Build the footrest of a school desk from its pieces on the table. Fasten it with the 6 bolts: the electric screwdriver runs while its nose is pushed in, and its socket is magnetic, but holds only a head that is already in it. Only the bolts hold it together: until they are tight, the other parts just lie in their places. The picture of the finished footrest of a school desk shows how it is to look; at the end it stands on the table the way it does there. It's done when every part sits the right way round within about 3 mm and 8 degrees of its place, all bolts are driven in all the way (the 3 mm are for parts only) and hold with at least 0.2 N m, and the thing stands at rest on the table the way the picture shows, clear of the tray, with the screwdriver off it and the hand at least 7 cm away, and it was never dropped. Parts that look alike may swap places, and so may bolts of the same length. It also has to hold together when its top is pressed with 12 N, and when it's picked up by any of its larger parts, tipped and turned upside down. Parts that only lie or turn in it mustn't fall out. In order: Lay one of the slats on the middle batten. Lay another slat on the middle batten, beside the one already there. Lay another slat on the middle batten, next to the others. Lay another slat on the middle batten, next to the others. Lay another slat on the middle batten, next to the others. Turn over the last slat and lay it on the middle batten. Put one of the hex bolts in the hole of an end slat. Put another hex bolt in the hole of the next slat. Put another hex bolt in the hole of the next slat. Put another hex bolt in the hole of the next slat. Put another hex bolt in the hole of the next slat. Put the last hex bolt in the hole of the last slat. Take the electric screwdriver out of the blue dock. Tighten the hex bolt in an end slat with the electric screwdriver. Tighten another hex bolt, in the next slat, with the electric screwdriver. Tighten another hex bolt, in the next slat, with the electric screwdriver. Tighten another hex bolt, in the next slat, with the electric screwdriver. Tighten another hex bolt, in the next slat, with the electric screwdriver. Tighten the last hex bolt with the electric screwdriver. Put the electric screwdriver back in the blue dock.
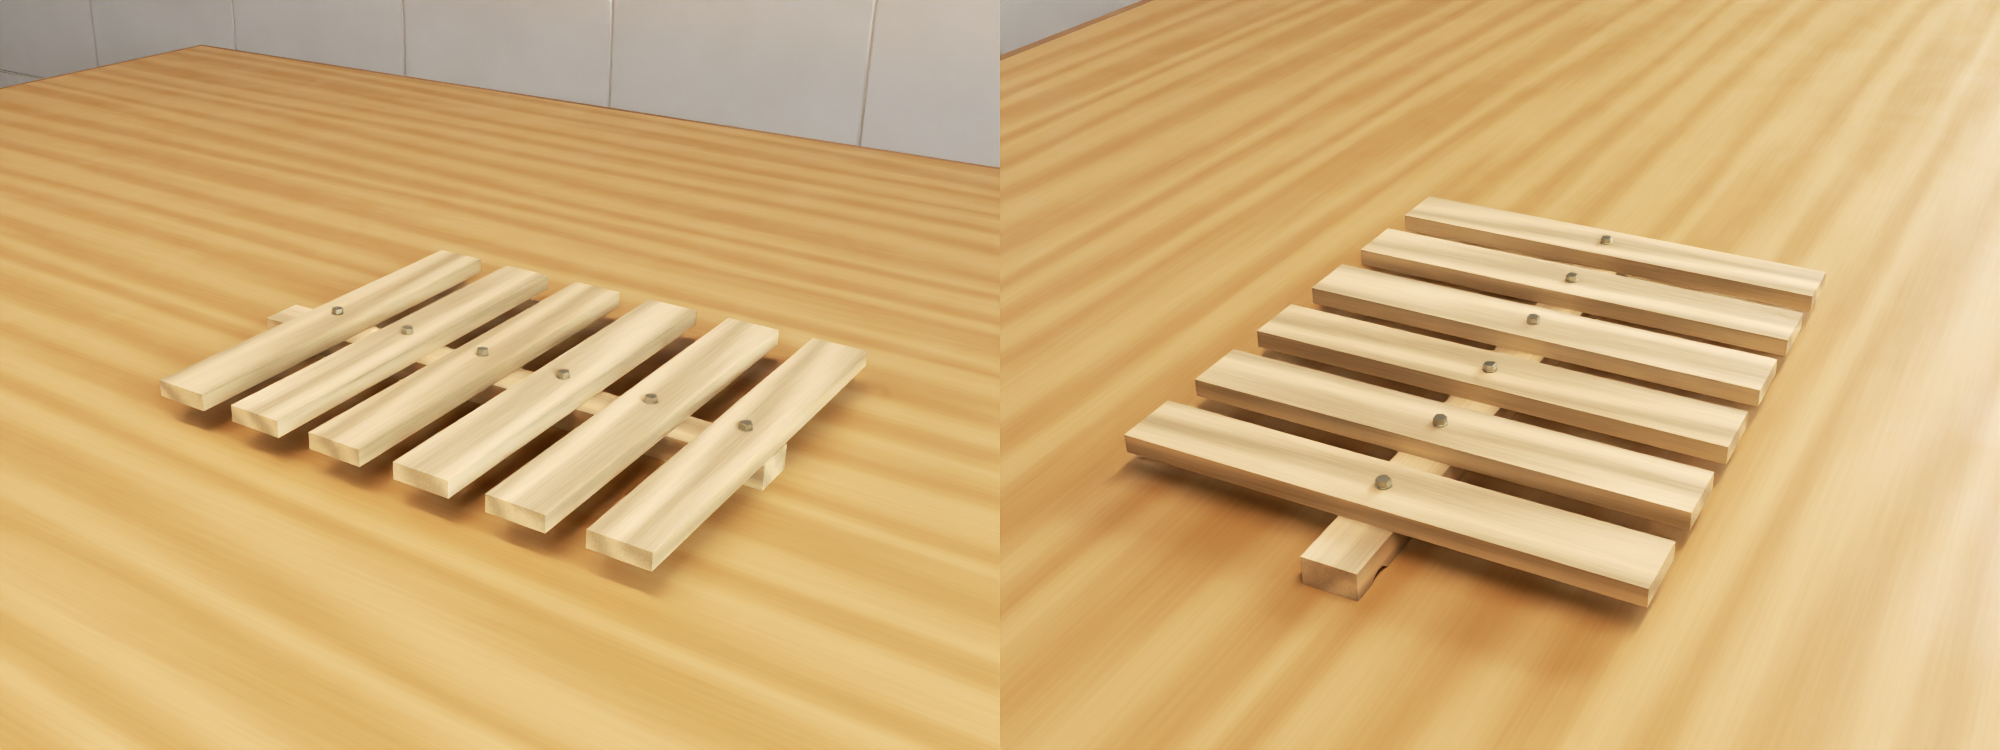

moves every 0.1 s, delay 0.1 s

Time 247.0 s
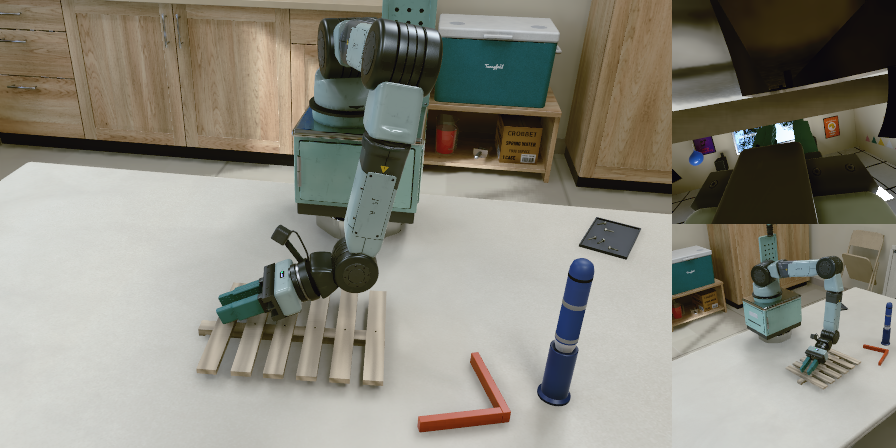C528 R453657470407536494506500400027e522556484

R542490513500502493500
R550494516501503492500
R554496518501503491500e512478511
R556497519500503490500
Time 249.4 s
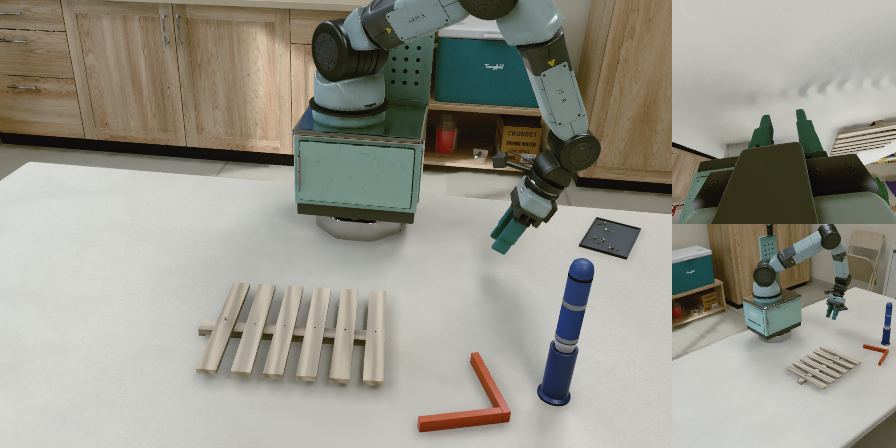C528 R582654522460591506483499401035e562533513

R550504529498503490500
R549505530498502490500
R551505531498502490500
R551505531498503490500
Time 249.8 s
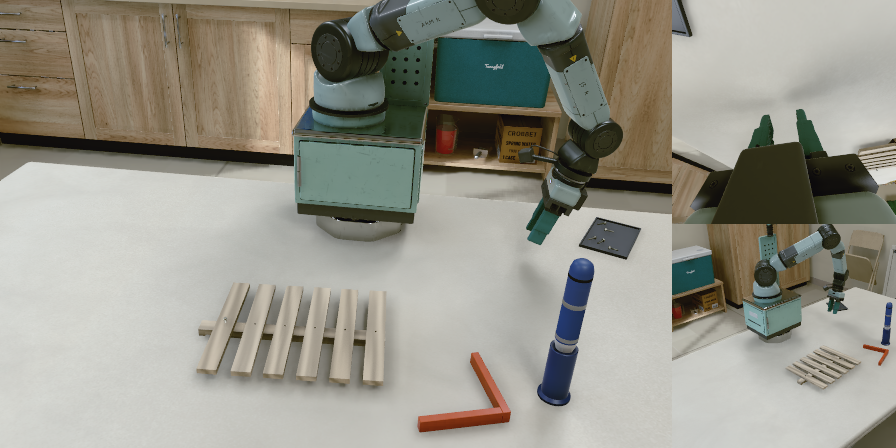C528 R600656532471595505480499402035e568535518

R548505530498503491500
R548505530498503491500
R549505531498502490500e520513523
R549506532498502490500
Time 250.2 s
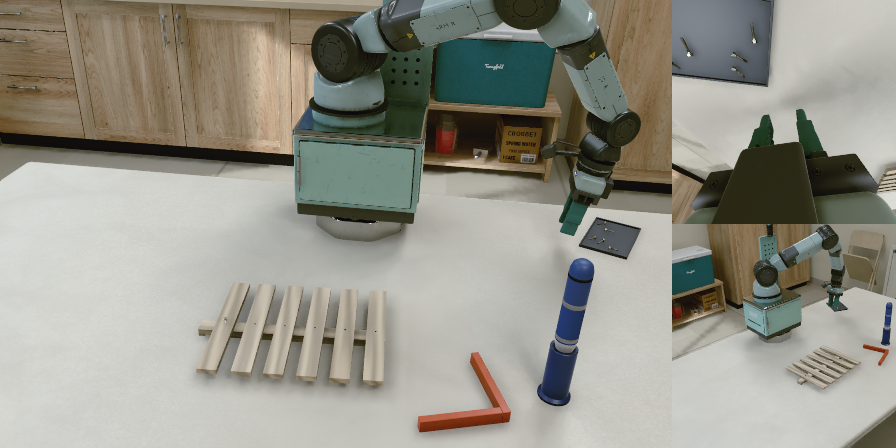C528 R620658545483599503476499403035e578539528

R548506532498503490500
R541508528498503492500
R533510523498502493500
R520511515
